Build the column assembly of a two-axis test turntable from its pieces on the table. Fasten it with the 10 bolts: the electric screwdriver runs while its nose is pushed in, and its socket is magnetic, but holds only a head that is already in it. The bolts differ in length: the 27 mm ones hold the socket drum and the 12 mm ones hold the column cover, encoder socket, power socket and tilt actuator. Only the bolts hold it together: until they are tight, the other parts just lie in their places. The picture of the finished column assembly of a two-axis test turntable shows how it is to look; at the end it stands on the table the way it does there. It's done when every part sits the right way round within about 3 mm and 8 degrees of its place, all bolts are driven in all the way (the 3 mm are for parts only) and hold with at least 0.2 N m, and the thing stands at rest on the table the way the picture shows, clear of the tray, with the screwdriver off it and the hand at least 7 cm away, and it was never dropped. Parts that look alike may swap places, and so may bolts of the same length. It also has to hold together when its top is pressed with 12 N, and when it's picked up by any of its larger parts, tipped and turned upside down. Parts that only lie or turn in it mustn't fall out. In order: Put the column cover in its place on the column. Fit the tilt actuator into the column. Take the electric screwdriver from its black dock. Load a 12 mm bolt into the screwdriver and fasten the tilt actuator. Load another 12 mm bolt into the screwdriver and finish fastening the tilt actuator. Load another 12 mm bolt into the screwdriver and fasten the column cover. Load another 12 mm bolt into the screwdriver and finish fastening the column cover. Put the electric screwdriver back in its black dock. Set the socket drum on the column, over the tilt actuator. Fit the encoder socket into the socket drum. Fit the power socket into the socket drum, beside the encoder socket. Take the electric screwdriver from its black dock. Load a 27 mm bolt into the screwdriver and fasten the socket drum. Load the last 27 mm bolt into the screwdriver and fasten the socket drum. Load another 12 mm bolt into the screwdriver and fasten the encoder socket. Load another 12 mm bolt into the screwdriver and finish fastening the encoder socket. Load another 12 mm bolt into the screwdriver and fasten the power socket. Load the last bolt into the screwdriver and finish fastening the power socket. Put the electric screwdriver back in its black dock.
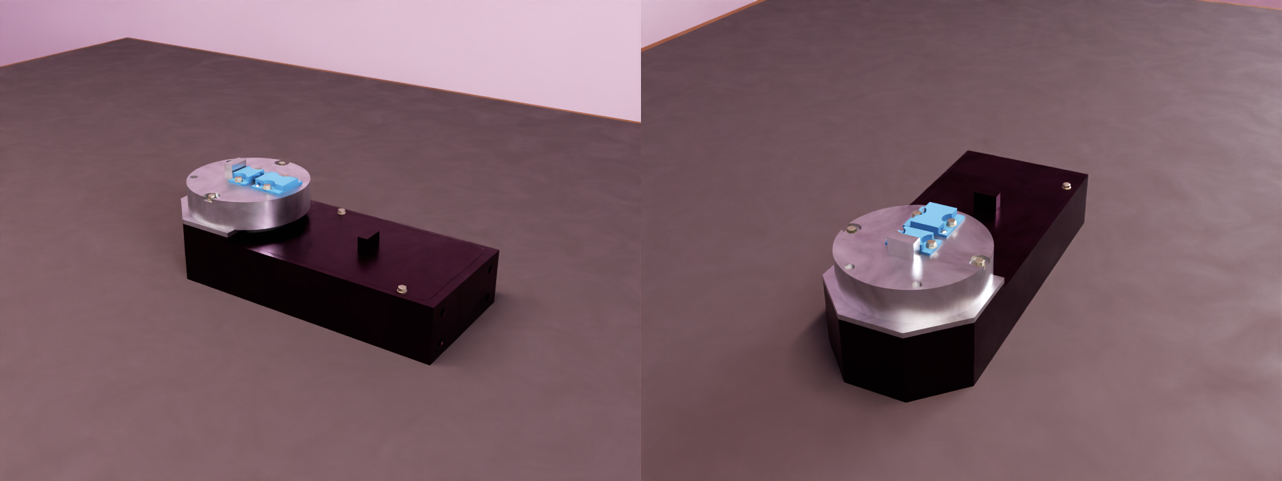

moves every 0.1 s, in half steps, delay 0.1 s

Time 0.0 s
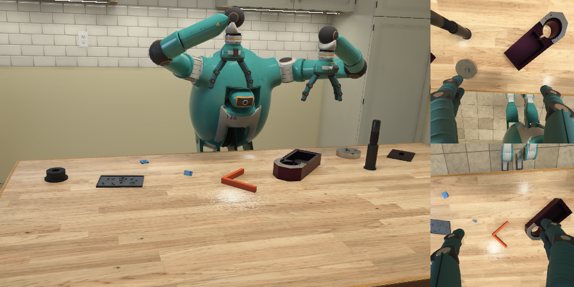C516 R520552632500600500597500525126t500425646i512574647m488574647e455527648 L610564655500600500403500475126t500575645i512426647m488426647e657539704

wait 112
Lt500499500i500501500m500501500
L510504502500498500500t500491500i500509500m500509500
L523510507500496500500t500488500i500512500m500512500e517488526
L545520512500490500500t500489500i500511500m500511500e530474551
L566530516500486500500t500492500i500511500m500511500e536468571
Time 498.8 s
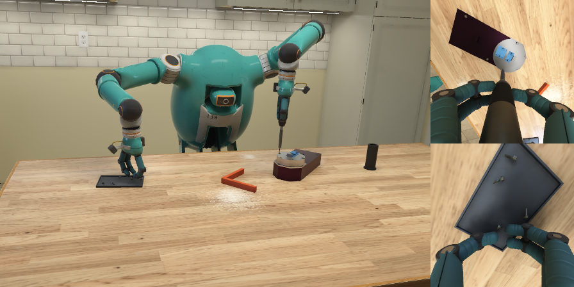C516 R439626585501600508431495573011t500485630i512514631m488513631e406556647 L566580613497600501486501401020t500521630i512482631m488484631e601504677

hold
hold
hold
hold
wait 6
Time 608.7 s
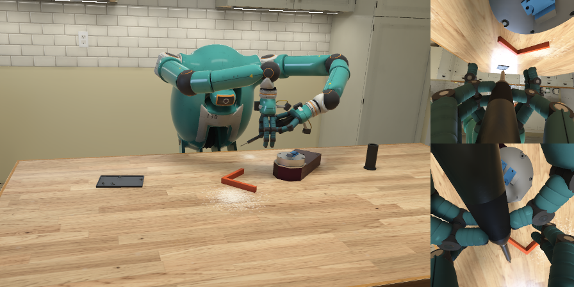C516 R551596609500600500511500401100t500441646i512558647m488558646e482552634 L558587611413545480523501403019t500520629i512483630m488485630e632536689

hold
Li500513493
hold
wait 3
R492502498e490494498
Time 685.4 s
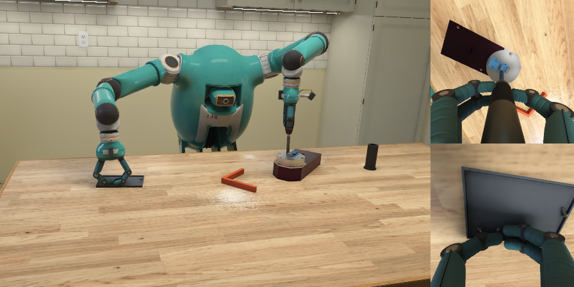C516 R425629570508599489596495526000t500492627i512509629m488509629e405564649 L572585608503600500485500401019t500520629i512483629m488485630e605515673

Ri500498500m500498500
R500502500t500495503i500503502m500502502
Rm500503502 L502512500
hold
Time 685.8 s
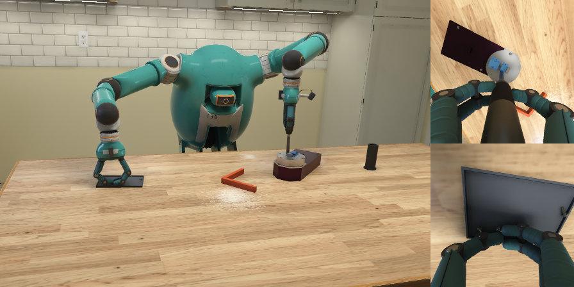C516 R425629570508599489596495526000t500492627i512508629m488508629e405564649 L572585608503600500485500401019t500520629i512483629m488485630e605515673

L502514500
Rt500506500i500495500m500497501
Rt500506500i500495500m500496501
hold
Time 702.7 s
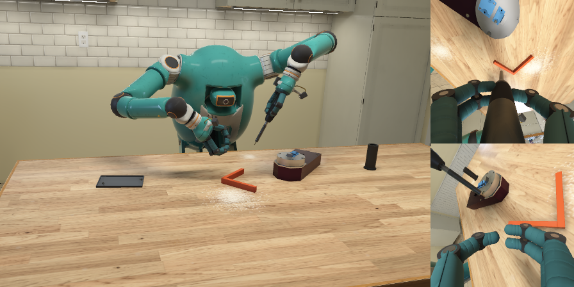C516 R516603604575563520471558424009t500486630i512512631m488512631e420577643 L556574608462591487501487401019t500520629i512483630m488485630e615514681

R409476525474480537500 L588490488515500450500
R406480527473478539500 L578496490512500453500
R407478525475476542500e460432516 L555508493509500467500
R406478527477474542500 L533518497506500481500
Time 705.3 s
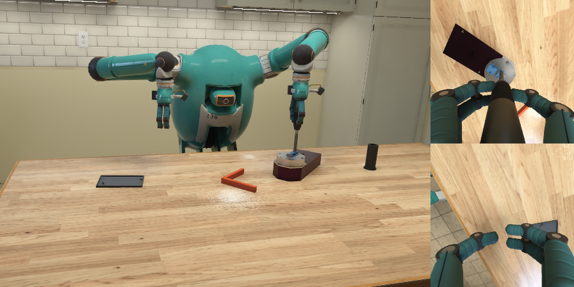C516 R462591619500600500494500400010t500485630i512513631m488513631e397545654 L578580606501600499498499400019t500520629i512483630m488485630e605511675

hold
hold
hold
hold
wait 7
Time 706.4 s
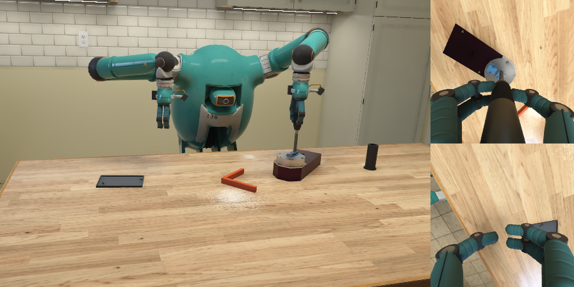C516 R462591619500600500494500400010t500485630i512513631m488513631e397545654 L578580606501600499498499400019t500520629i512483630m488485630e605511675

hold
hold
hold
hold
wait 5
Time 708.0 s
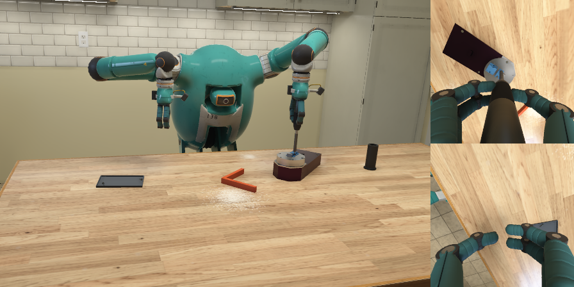C516 R462591619500600500494500400010t500485630i512513631m488513631e397545654 L578580605501600499498499400019t500520629i512483630m488485630e605511675

L500504500
L500504500
L500504500
L500502500
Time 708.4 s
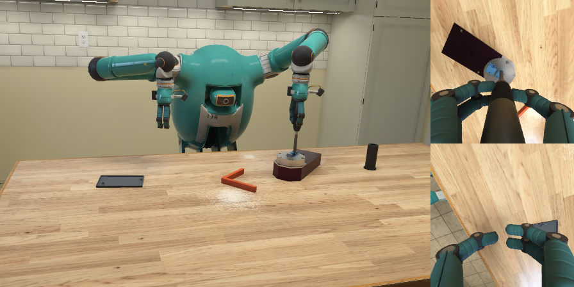C516 R462591619500600500494500400010t500485630i512513631m488513631e397545654 L578581605501600499498499400019t500520629i512483630m488485630e605512675

hold
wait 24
Lt500487494
hold
hold
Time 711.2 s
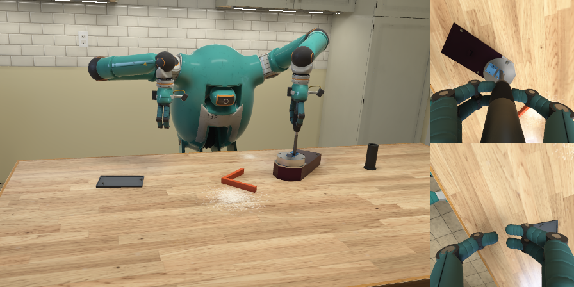C516 R462591619500600500494500400010t500485630i512513631m488513631e397545654 L578582605501600499498499400019t500520629i512483630m488485630e605512675

hold
hold
hold
Lt500487493
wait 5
L500500500
L500504500
L500508500
L500508500
L500506500
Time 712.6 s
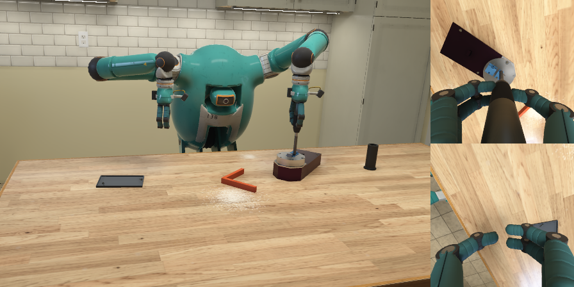C516 R462591619500600500494500400010t500485630i512513631m488513631e397545654 L578583605501600499498499400019t500520629i512483630m488485630e605512674

L500504502
hold
hold
hold
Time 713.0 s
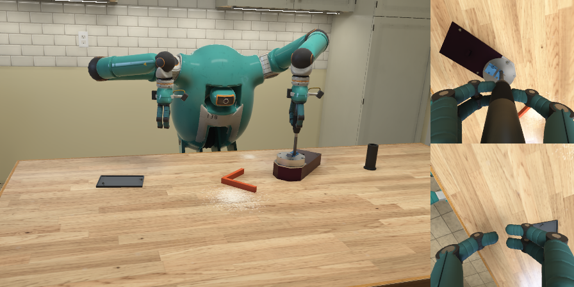C516 R462591619500600500494500400010t500485630i512513631m488513631e397545655 L578583605501600498498498400019t500520629i512483630m488485630e605513674

L500504500
L500508500
L500510500
hold
R498502498i500501500m500501500 L502510500i500513494
R490506490500506500500
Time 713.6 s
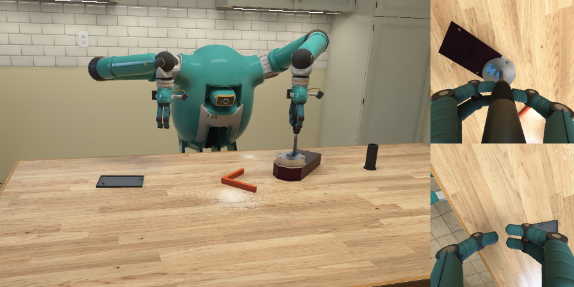C516 R462591619500600500494500400010t500485630i512513631m488513631e397545654 L578584605501600498498498400019t500520629i512483630m488485630e605513674

R480512477500514498500 L502510502
R463522461503524497500 L500512502
R450530448503530497500
R443536443503534497500
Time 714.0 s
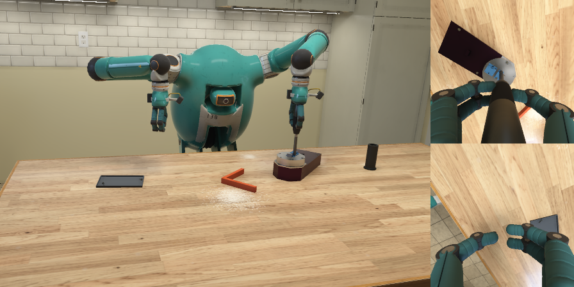C516 R457594614502600501484502401012t500485630i512514631m488514631e395545656 L578584605501600498498498400019t500520629i512483630m488485630e605513674

R439538440503538497500 L502512500
R436540437503540497500
R436540437505540497500
R436538437505538497500
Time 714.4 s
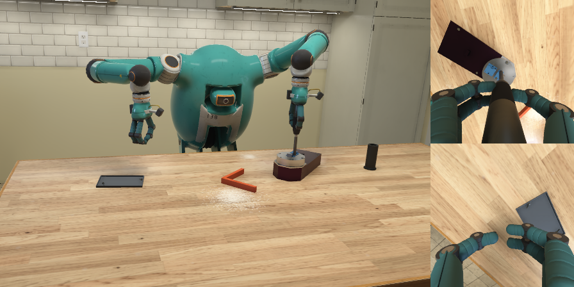C516 R444602601505600503457505410012t500485630i512514631m488514631e394548658 L578584605501600498498498400019t500520629i512483629m488486629e605513674

R438538438504538499500e516516485 L502512500
R436538435504538499500 Le505512497
R438538436504538499500
R441542440504536499500 L502514502
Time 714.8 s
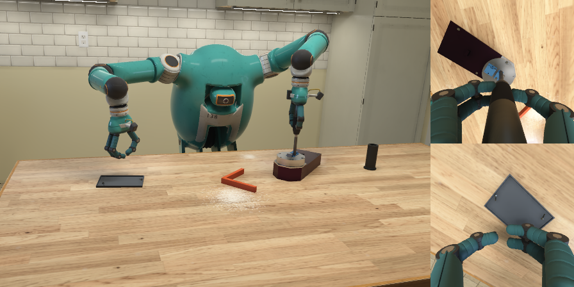C516 R429611587509599506432510427012t500485630i512514631m488514631e398553654 L578584605501600498498498400019t500520629i512483629m488486629e605514674

R445538443504534499500
R458536456502528498500
R474532470502518500500
R487528483
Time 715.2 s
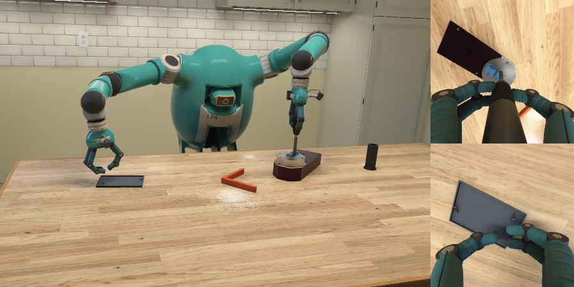C516 R417620576513599507416515447012t500485630i512514631m488514631e407559646 L578585605501600498498498400019t500520628i512483629m488486629e606514674

R497526493500502502500
R500520498 L500512502
R500512498 Li500512495
R500506498
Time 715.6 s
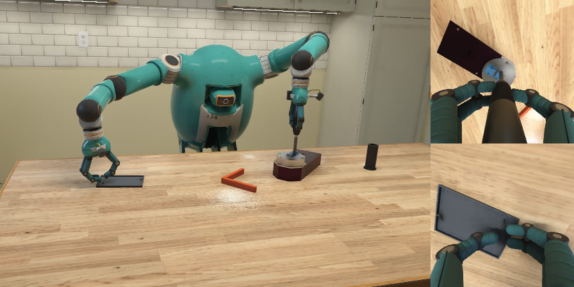C516 R415625574512599508414514450012t500485630i512514631m488514631e412561644 L578585605501600498498498400019t500520628i512483629m488486629e606514674

L502514500
hold
hold
hold
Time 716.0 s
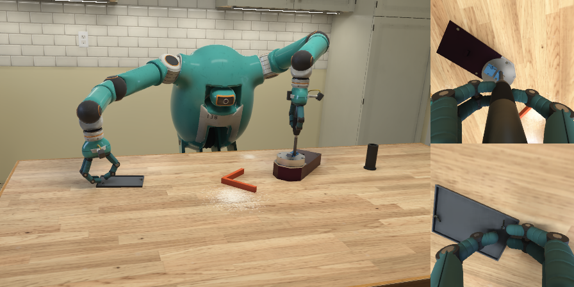C516 R415626573512599507414514450012t500485630i512514631m488514631e412561644 L578585605501600498498498400019t500520628i512483629m488486629e606514674

R500502500
R500506500 L500514502
R500506500
R500506498
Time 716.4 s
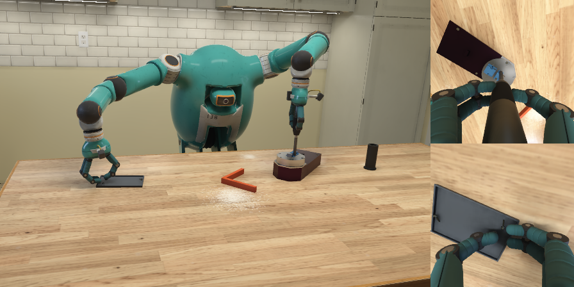C516 R415627574512599507414514450012t500485630i512514631m488514631e412562644 L578585605501600498498498400019t500520628i512483629m488486629e606514674

R500504498
Lm500508497
R503500503
R505500505
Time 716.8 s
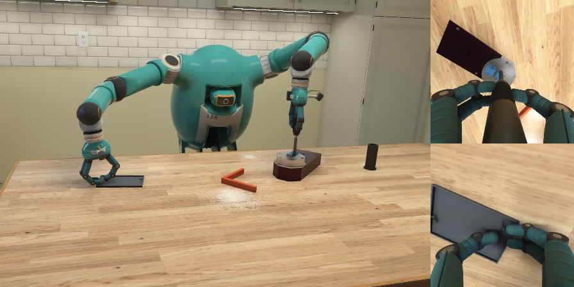C516 R415627574512599507414514450012t500485630i512514631m488514631e412562644 L578585605501600498498498400019t500520628i512483629m488486629e606514674

R507500506
R509502508
R509502508 L502514502
R507500508
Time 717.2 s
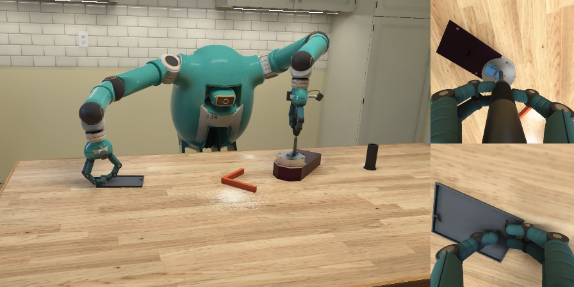C516 R417627575512599507414514450012t500485630i512514631m488514630e409562645 L578585605501600498498498400019t500520628i512483629m488486629e606514674

R507500508
R507500508
R505500505
R503500503
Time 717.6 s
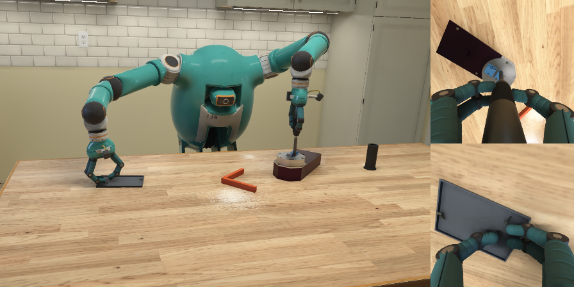C516 R418627577512599507414514450012t500485630i512514631m488514630e407562647 L578585605501600498498498400019t500520628i512483629m488486629e606514674

R502492500
R498482498t500497500i500502500m500502500 L500514500
R499474496t500489500i500510500m500510500
R500468498t500486500i500514500m500514500
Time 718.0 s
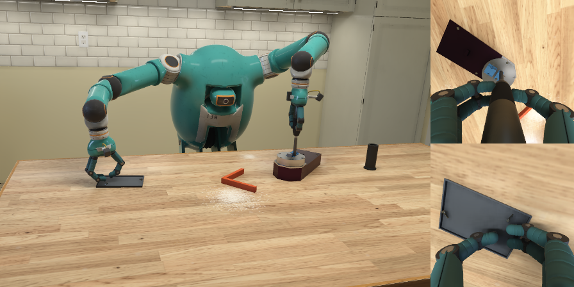C516 R418625577512599507414514450012t500485630i512514631m488514631e406561647 L578586605501600498499498400019t500520628i512483629m488486629e606515674

R500466498e496478501
R500470498
R500482498
R500494500
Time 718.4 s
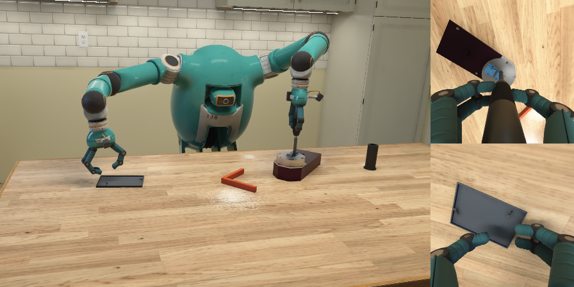C516 R418618577512599507414514450038t500472630i512527631m488527631e406557647 L578586605501600498498498400019t500520628i512483629m488486629e606515674

hold
hold
hold
hold
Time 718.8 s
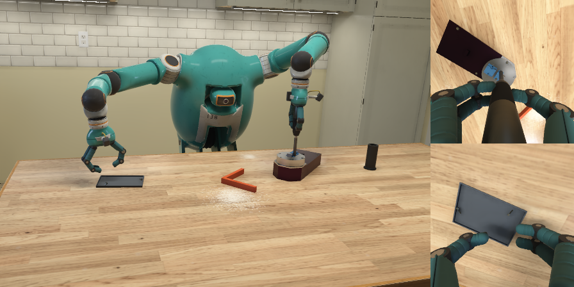C516 R418617577512599507414514450040t500471630i512528631m488528631e405557647 L578586605501600498498498400019t500520628i512483629m488486629e606515674

hold
hold
hold
hold
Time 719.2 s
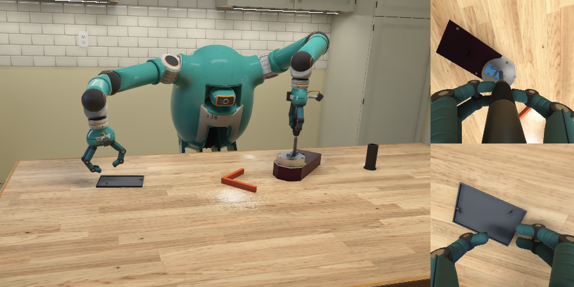C516 R418617577512599507414514450040t500471630i512528631m488528631e405557647 L578586605501600498498498400019t500520628i512483629m488486629e606515674

hold
hold
hold
Li500512496
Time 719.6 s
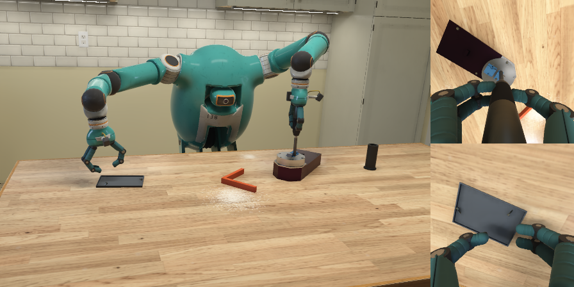C516 R418617577512599507414514450040t500471630i512528631m488528631e405557647 L578586605501600498498498400019t500520628i512483629m488486629e606515674

hold
hold
hold
hold
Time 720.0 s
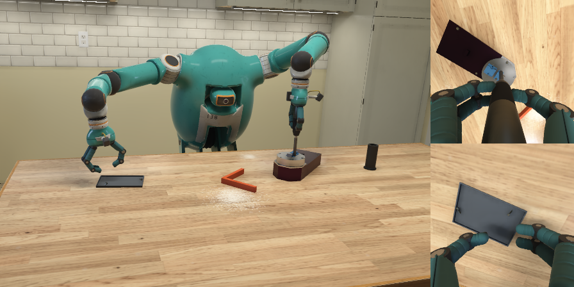C516 R418617577512599507414514450040t500471630i512528631m488528631e406557647 L578586605501600498498498400019t500520628i512483629m488486629e606515674

hold
hold
hold
hold
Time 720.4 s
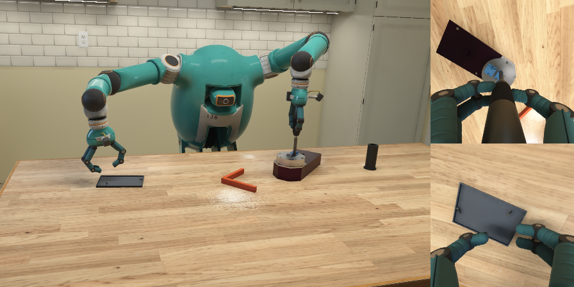C516 R418617577512599507414514450040t500471630i512528631m488528631e405557647 L578586605501600498498498400019t500520628i512483629m488486629e606515674

hold
hold
Lt500486493
hold
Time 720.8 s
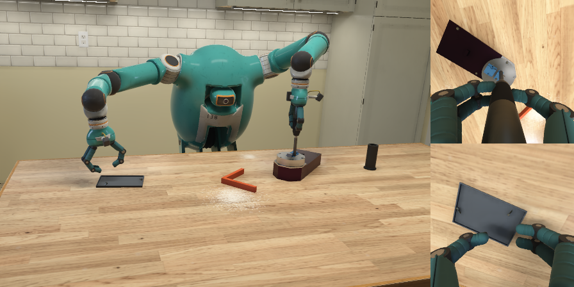C516 R418617577512599507414514450040t500471630i512528631m488528631e405557647 L578586605501600498498498400019t500520628i512483629m488486629e606515674

hold
hold
hold
hold
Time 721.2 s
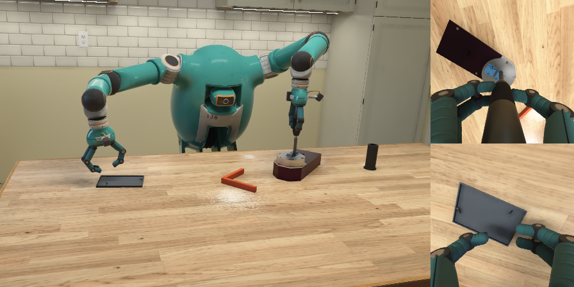C516 R418617577512599507414514450040t500471630i512528631m488528631e405557647 L578586605501600498498498400019t500520628i512483629m488485629e606515674

hold
hold
hold
hold
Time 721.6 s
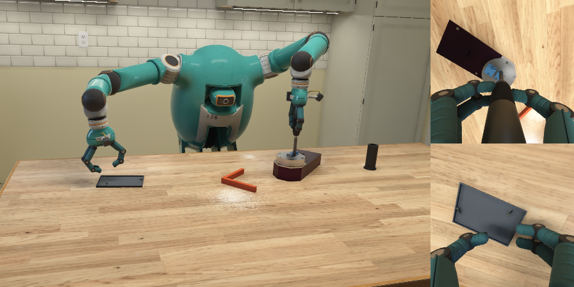C516 R418617577512599507414514450040t500471630i512528631m488528631e405557647 L578586605501600498498498400019t500520628i512483629m488485629e606515674

Rt500503500i500499500m500499500
R501502496498492502500t500511500i500490500m500491500
R501502494493480503500t500513500i500487500m500488500
R500502492489458504500i500487500m500488500
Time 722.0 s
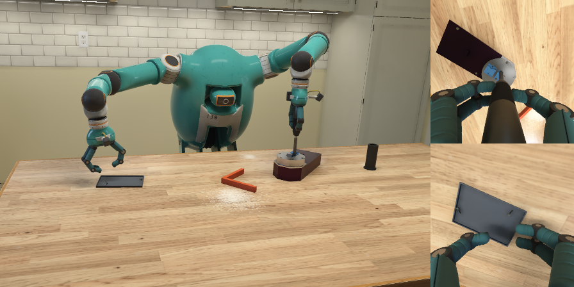C516 R418617577512599507416513448035t500474630i512526631m488526631e405557647 L578586605501600498498498400019t500520628i512483629m488485629e606515674

R498502489484436507500t500506500i500494499m500495500
R499502487481424510500t500501500i500499499m500498500
R501504486483416513500t500498498i500496498m500496498
R501504486484414515500t500504495i500491496m500491496
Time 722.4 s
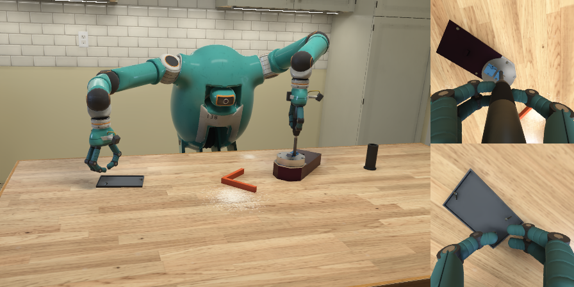C516 R418618575505600499446502416014t500484630i512515631m488516631e403557649 L578586605501600498498498400019t500520628i512483629m488485629e606515674

R499504485486412517500t500510492i500487494m500487494e488490510
R499504487488416520500t500509495i500491496m500490496
R499506487490420520500t500505499i500497499m500496499
R499512487492434519500t500494506i500509505m500508505
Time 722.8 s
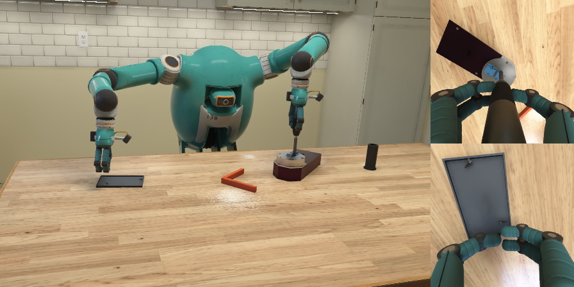C516 R418619572496599488509489401000t500491623i512505626m488505626e401556650 L578586605501600498498498400019t500520628i512483629m488485629e606515674

R500520492495456513500
R501526496498476508500
R503528497500490502500
R500526498
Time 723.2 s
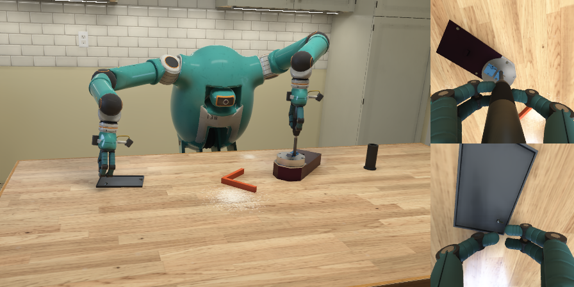C516 R417622570491598482545488411009t500486629i512512630m488512630e401557651 L578586605501600498498498400019t500520628i512482629m488485629e606515674

R498520498
R500512500
hold
hold
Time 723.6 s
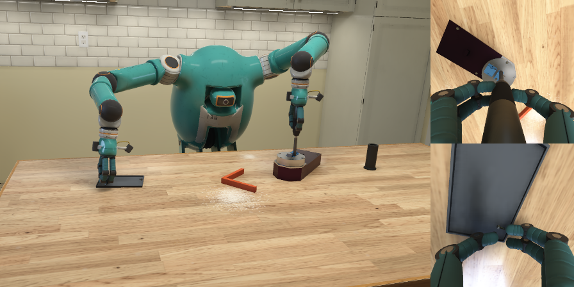C516 R417626570491598482546488412010t500486629i512513631m488513631e401559651 L578586605501600498498498400019t500520628i512482629m488485629e606515674

R500500498
hold
hold
hold
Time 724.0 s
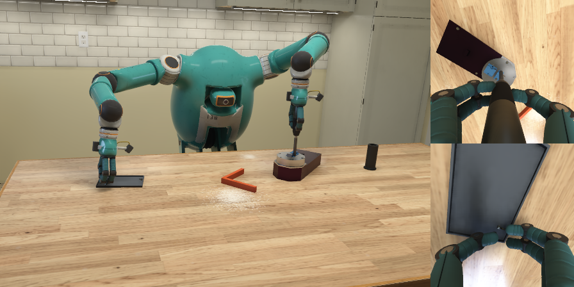C516 R417626570491598482546488412010t500486629i512513631m488513631e401559651 L578586605501600498498498400019t500520628i512482629m488485629e606515674

hold
hold
hold
hold
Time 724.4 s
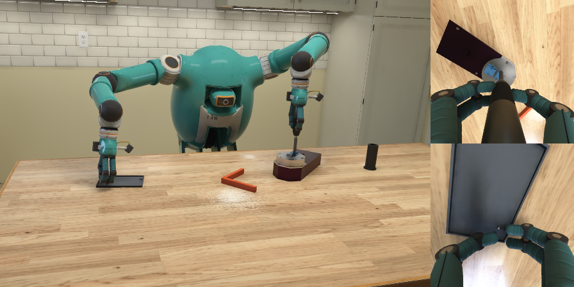C516 R417626570491598482546488412010t500486629i512513631m488513631e401559651 L578586605501600498498498400019t500520628i512482629m488485629e606515674

hold
hold
hold
hold
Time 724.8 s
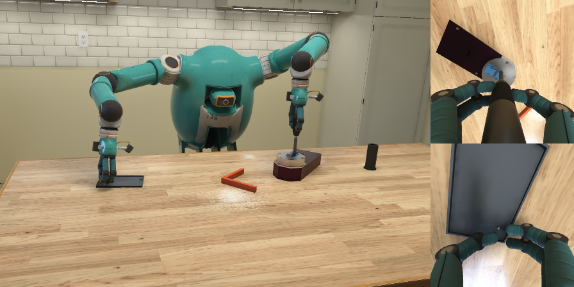C516 R417626570491598482546488412010t500486629i512513631m488513631e401559651 L578586605501600498498498400019t500520628i512482629m488485629e606515674

hold
hold
hold
hold
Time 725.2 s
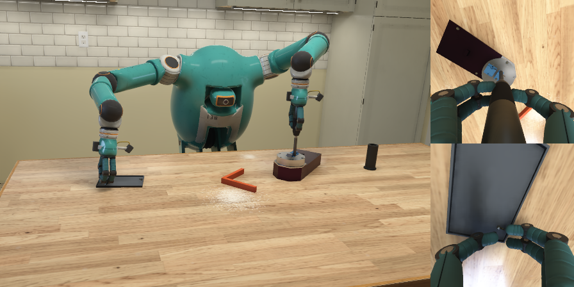C516 R417626570491598482546488412010t500486629i512513631m488513631e401559651 L578586605501600498498498400019t500520628i512482629m488485629e606515674

hold
hold
hold
Lt500486492
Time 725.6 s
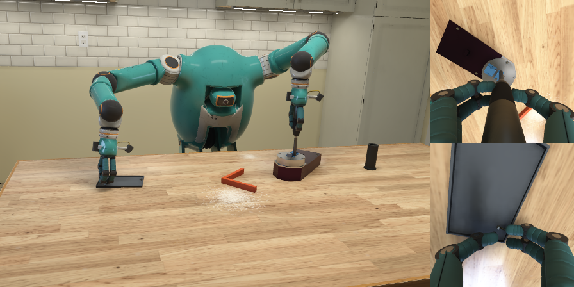C516 R417626570491598482546488412010t500486629i512513631m488513631e401559651 L578586605501600498498498400019t500520628i512482629m488485629e606515674

hold
hold
hold
hold
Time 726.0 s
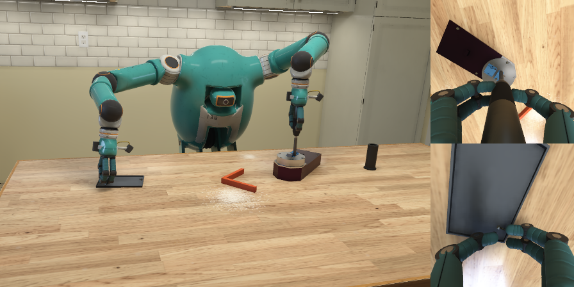C516 R417626570491598482546488412010t500486629i512513631m488513631e401559651 L578586605501600498498498400019t500520628i512482629m488485629e606515674

R500506498
R500512498
R500514498
R500512498
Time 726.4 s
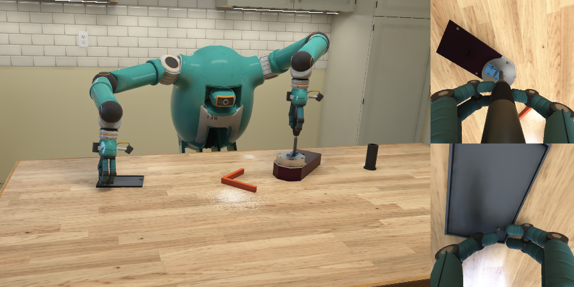C516 R417627569491598482546488412010t500486629i512513631m488513631e401559651 L578586605501600498498498400019t500520628i512482629m488485629e606515674

hold
hold
R500506500
hold
